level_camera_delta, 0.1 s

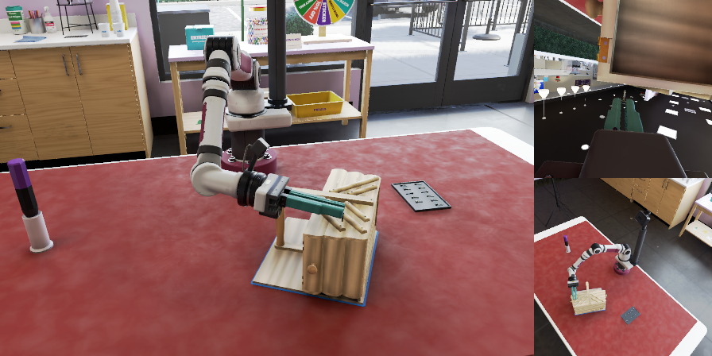R 111 386 648, 95 13 -30, 30 4 95, 6. Camera 570, -1 45 90, 100 2 0

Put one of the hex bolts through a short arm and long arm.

R500505501500500500494
